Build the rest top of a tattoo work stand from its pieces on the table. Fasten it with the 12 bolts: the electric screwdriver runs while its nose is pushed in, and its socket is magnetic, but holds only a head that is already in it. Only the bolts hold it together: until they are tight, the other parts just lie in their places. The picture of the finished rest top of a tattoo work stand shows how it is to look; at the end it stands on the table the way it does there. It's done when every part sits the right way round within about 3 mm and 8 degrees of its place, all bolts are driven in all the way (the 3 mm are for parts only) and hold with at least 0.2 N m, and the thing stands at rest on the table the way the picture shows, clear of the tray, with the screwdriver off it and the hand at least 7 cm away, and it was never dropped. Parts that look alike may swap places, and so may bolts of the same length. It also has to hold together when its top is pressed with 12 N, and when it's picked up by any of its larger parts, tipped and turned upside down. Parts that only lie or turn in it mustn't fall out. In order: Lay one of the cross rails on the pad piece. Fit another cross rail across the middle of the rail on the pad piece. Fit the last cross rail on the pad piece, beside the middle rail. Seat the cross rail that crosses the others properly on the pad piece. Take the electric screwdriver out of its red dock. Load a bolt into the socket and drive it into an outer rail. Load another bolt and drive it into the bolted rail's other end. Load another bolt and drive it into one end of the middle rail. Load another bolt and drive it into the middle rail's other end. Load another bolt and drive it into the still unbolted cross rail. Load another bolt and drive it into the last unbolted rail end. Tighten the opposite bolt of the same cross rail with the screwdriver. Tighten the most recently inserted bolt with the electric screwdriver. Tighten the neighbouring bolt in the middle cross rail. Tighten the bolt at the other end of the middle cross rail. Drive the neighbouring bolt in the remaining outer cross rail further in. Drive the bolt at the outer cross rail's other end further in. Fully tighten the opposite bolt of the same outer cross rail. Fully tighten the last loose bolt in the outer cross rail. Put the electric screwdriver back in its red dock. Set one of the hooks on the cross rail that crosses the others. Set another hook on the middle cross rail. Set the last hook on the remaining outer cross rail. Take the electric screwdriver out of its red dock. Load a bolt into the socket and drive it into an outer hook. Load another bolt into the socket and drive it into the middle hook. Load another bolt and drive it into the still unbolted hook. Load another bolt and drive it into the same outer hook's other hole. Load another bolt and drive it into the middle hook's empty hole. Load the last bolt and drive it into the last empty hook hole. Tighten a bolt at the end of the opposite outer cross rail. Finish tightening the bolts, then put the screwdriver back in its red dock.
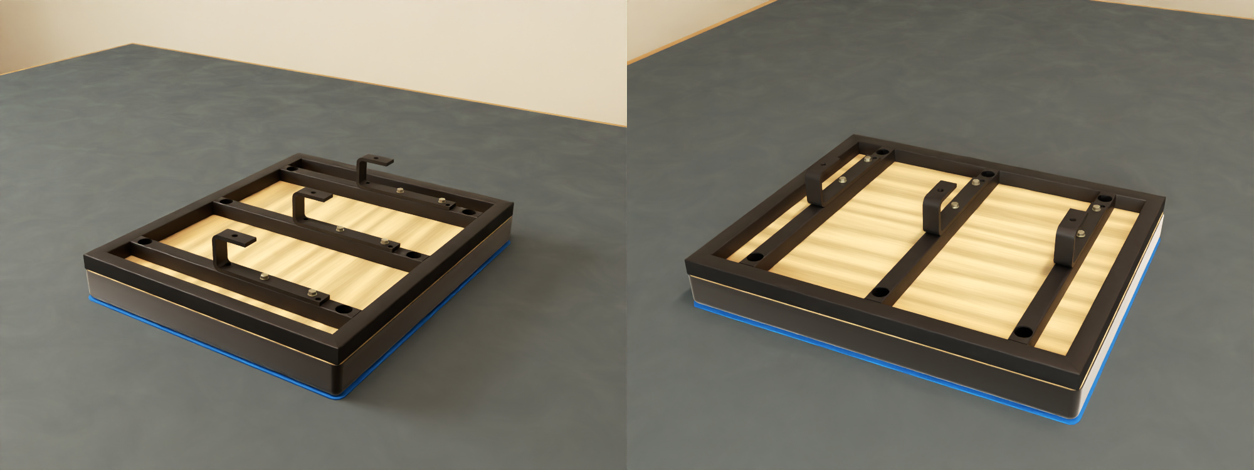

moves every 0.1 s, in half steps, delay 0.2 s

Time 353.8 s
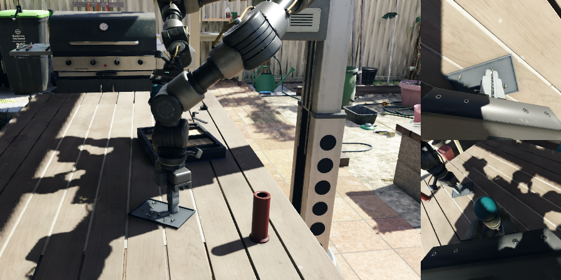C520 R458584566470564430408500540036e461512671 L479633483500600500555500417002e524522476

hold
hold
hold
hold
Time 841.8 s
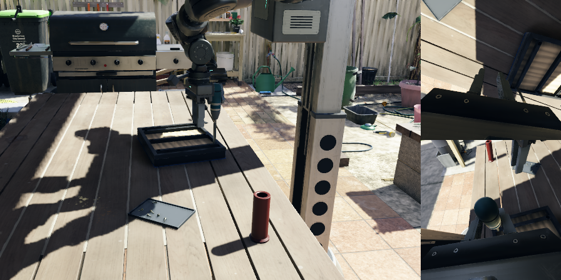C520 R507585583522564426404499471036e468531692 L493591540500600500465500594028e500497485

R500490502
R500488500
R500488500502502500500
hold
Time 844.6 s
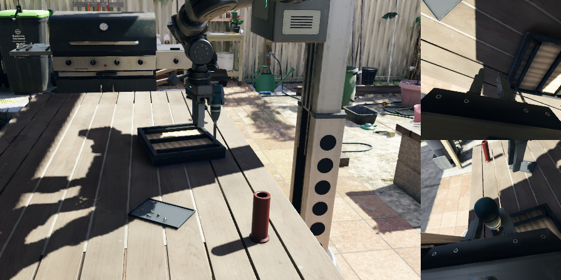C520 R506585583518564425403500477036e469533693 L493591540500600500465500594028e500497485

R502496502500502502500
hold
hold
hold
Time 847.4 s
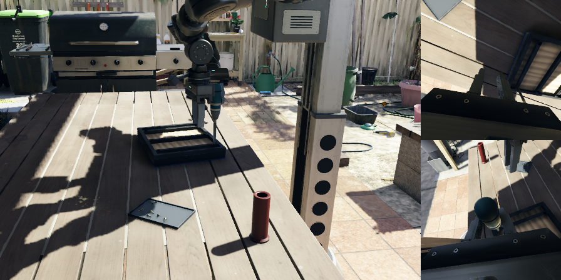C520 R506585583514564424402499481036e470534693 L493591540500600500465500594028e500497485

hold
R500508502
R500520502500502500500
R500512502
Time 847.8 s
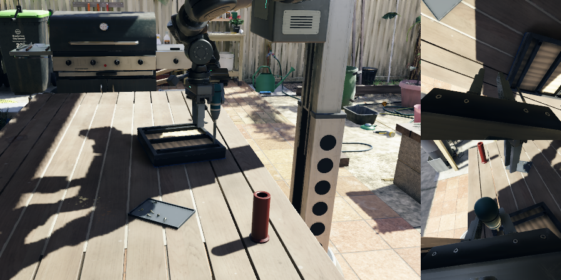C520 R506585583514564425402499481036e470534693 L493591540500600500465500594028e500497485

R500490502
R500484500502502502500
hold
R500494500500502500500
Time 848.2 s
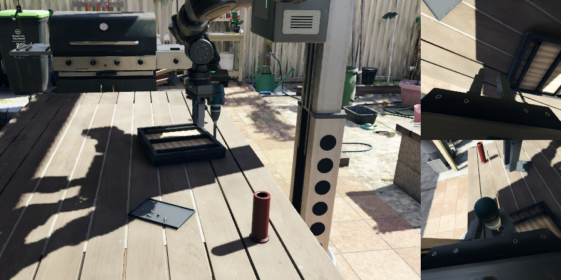C520 R506585583513564424402499483036e470535693 L493591540500600500465500594028e500497485

R500496502
hold
hold
hold
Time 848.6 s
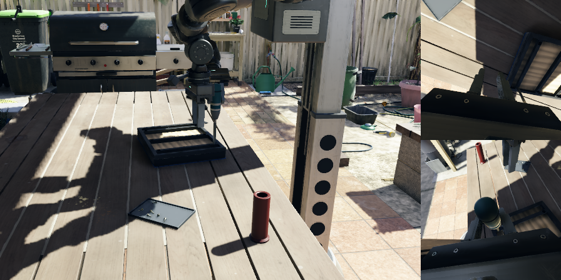C520 R506585583512564424401499484036e470534693 L493591540500600500465500594028e500497485

hold
R500508500
R500522502
R500516502500502500500
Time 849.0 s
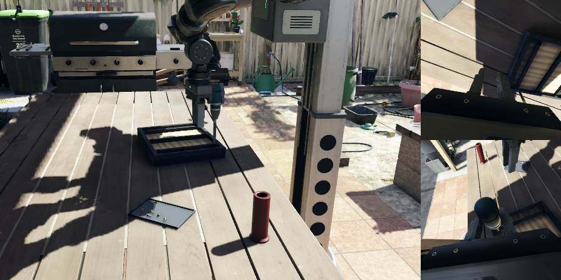C520 R506585583512564424401499484036e470535693 L493591540500600500465500594028e500497485

R498494502
R498486500
R498490500500502500500
hold
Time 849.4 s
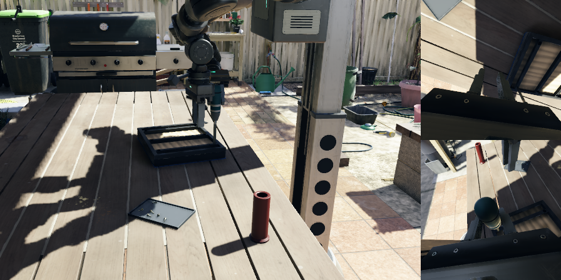C520 R506586583512564424401500484036e471536694 L493591540500600500465500594028e500497485

R502496502500502502500
R502498502
hold
hold
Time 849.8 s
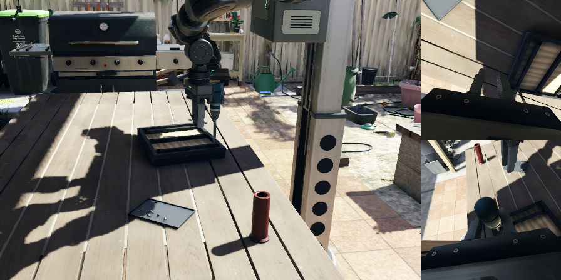C520 R506585583510564424401499486036e471535693 L493591540500600500465500594028e500497485

hold
R500498502500490500500
R502498502500476500500
R502496502500474500500
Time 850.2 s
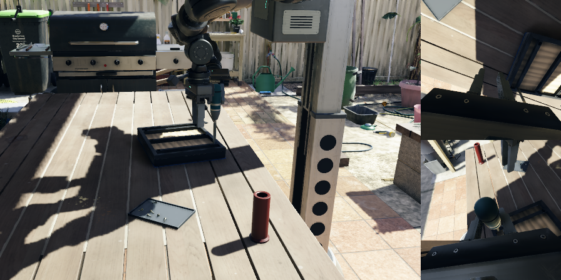C520 R506585583512564424401499484036e470535693 L493591540500600500465500594028e500497485

R502498500500484500500
R500498500
hold
hold
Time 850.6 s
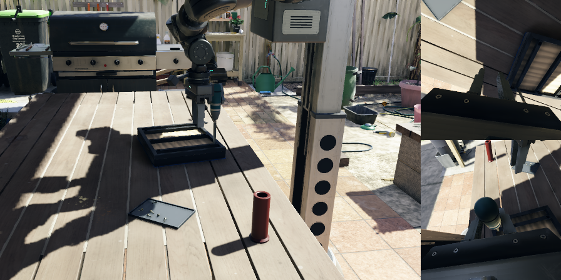C520 R506585583521564426404499472036e469532692 L493591540500600500465500594028e500497485

hold
R500508502
R500520500500502500500e504510500
R500512500
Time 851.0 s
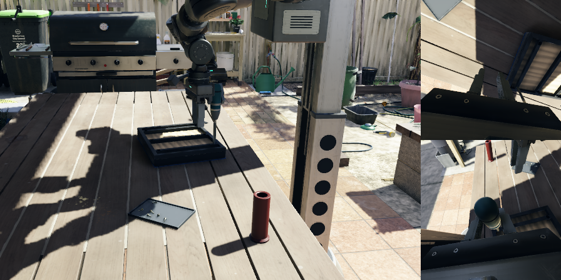C520 R506585583521564426404499472036e469532692 L493591540500600500465500594028e500497485

R500492502
R500484500500502500500
R500490500
R500494500500502500500
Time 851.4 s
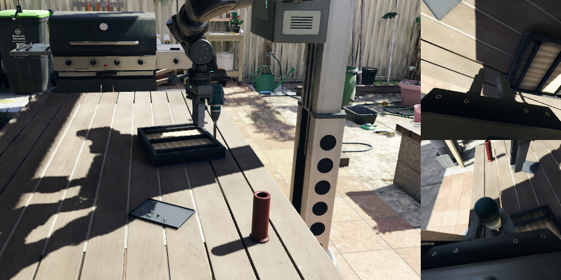C520 R506585583520564426404499473036e468532692 L493591540500600500465500594028e500498485

hold
hold
hold
hold
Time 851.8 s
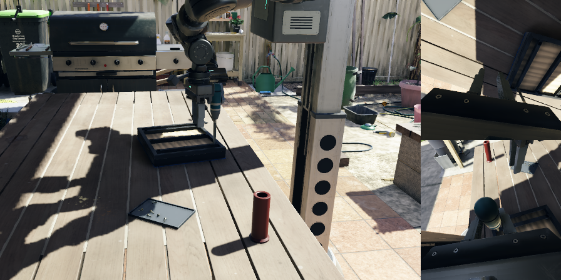C520 R506585583520564426403499474036e468532692 L493591540500600500465500594028e500497485

hold
R500510502
R500522502500502500500
R500512502
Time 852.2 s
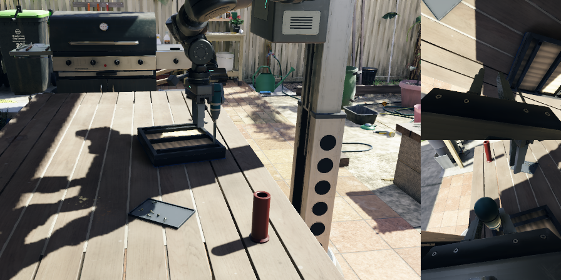C520 R506585583520564426403499474036e469532692 L493591540500600500465500594028e500497485

R500488502
R500484500500502500500
hold
hold
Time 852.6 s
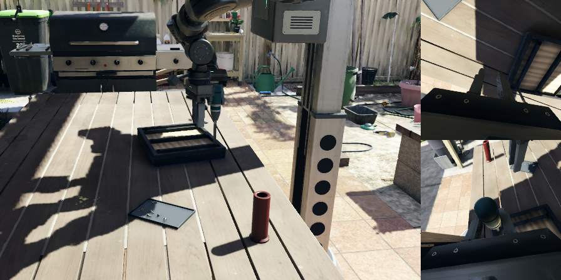C520 R507586583519564425403499475036e469533693 L493591540500600500465500594028e500497485

hold
R500498502
hold
hold
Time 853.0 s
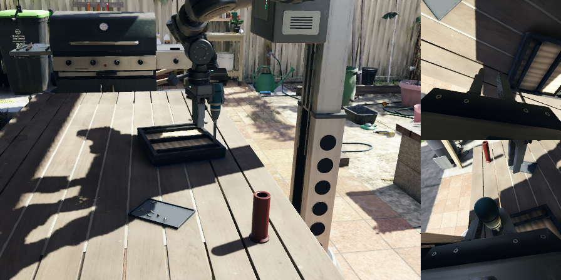C520 R506585583519564425403499476036e469532693 L493591540500600500465500594028e500497485

hold
R500502500
R502514502500502500500
R502518502
R500502500
R500488500500502500500
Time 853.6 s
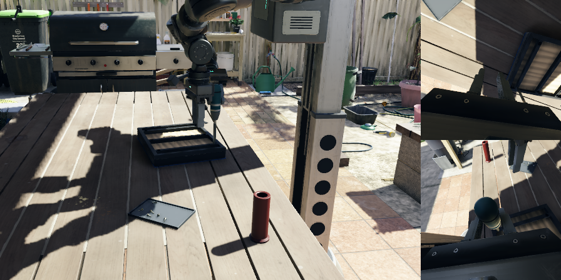C520 R506586583518564425403500476036e470534693 L493591540500600500465500594028e500497485

R500488500
R500490500500502500500
hold
hold
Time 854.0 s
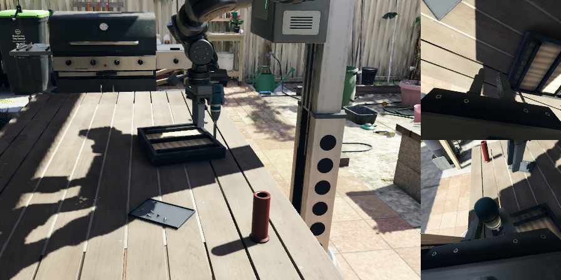C520 R506585583517564425403499477036e469533693 L493591540500600500465500594028e500497485

hold
hold
hold
R500500500
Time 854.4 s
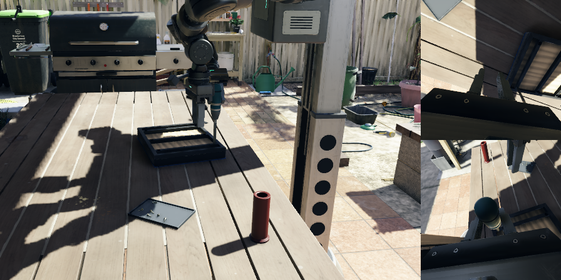C520 R506585583517564425403499478036e469533693 L493591540500600500465500594028e500497485

R500510500500502500500
R500518500
R500506502
R500488502500502502500
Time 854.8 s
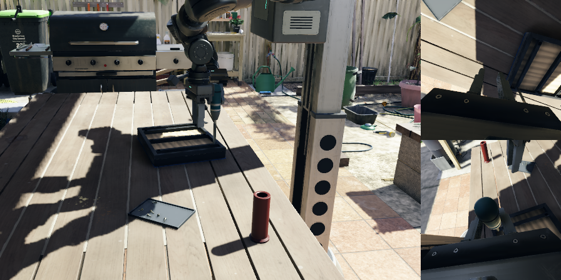C520 R506586583517564425402500478036e470534693 L493591540500600500465500594028e500497485

R500486500
R500488500500502500500
R500494502500502500500
hold
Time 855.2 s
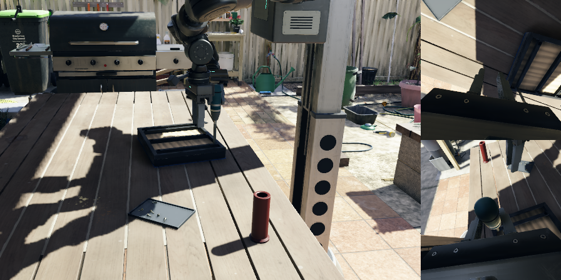C520 R506585583515564425402499479036e469534693 L493591540500600500465500594028e500498485

hold
hold
hold
R500500500
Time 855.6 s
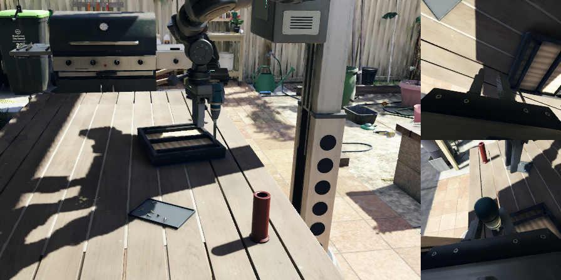C520 R506585583515564424402499480036e470534693 L493591540500600500465500594028e500497485

R500512500
R500522500
R500506502500502500500
R498488502
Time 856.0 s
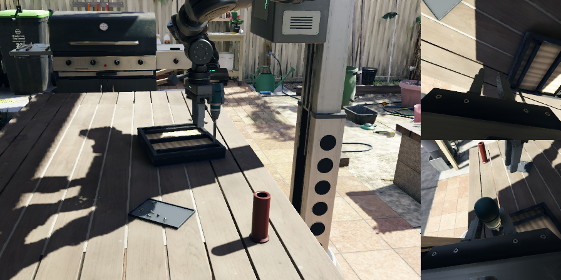C520 R506586583515564425402499480036e470535693 L493591540500600500465500594028e500497485

R498486500
R500488500500502500500
hold
hold
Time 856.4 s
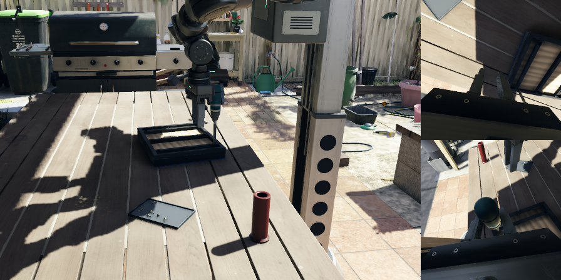C520 R506585583514564424402500481036e470535693 L493591540500600500465500594028e500498485

hold
hold
hold
R500502500
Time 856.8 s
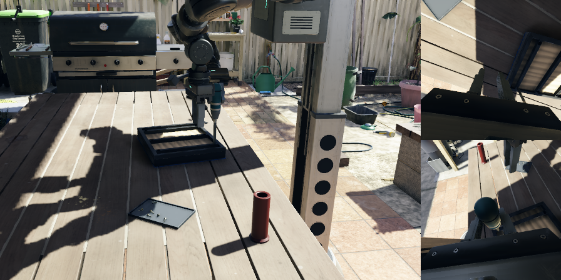C520 R506585583514564424402499482036e470534693 L493591540500600500465500594028e500497485

R500514500500502500500
R500522502
R500506502
R500496500500500500500
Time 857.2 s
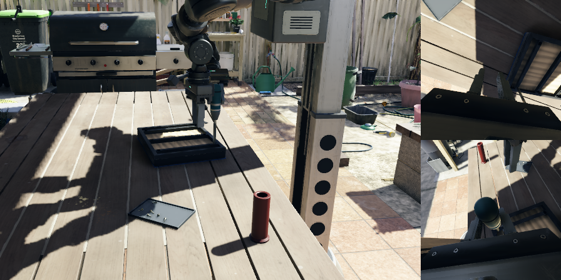C520 R506586583513564424402500482036e471536694 L493591540500600500465500594028e500497485

hold
hold
hold
hold
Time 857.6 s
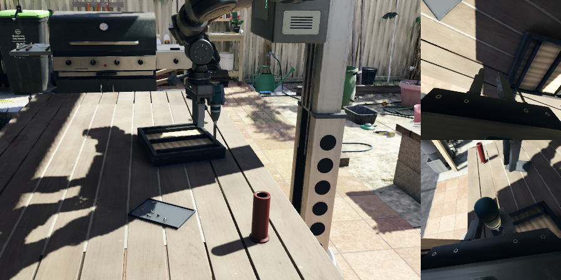C520 R506586582513564424402500483036e471536693 L493591540500600500465500594028e500498485

hold
R500498502500494500500
R502492502500482500500
R502488502500478500500
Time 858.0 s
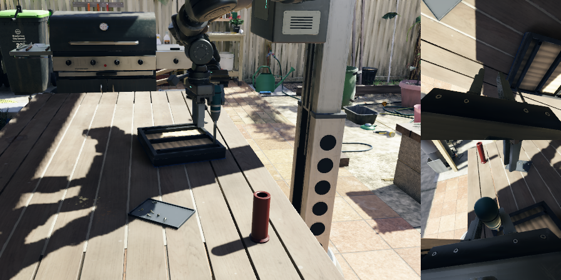C520 R506586583513564424402500482036e471536694 L493591540500600500465500594028e500497485

hold
hold
hold
hold
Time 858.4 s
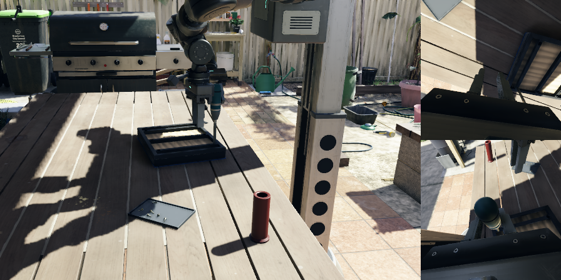C520 R506585583521564426404500472036e469532693 L493591540500600500465500594028e500497485

hold
hold
hold
R500504500
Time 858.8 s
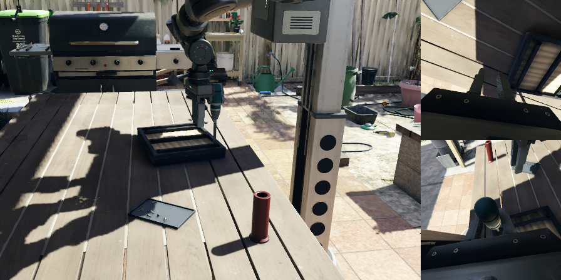C520 R507585583521564426404500472036e469532693 L493591540500600500465500594028e500497485

R500518500
R500516500500502500500
R500496500
R500484500500502500500
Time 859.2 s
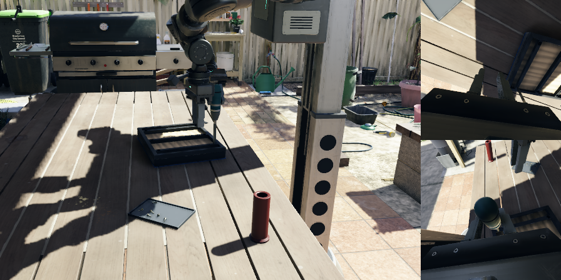C520 R506586583521564426404500472036e469533693 L493591540500600500465500594028e500497485

R500488500500502500500
hold
hold
hold
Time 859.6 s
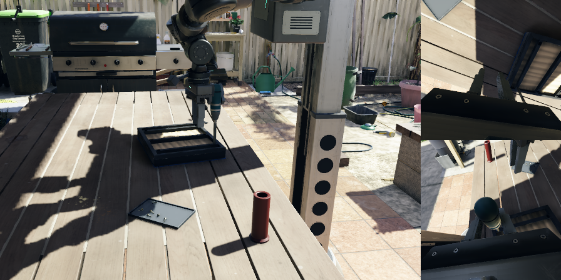C520 R506585583520564426404500473036e469533693 L493591540500600500465500594028e500498485

hold
hold
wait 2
R502496500500496500500
hold
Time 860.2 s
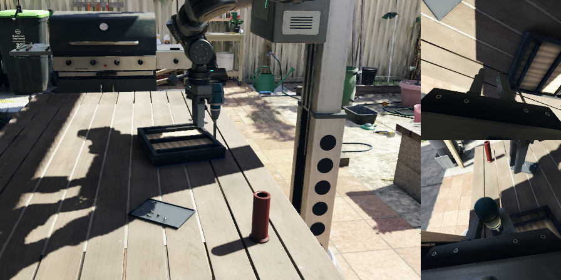C520 R506585583520564426404500474036e469533693 L493591540500600500465500594028e500497485

hold
hold
R500498502
hold
hold
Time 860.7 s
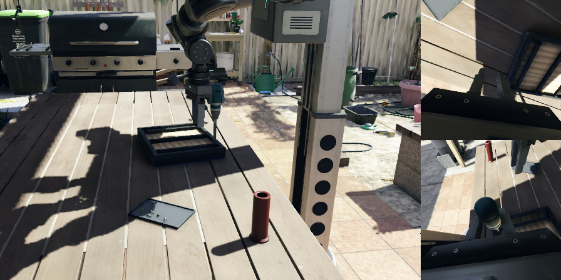C520 R507585582521564426404500472036e469532692 L493591540500600500465500594028e500497485

R502506500
R500520500
hold
R500494500500502500500
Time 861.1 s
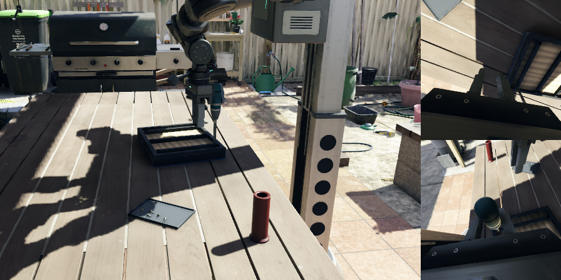C520 R507586582521564426404500472036e469533692 L493591540500600500465500594028e500497485

R500484500
R500488500500502500500
hold
hold
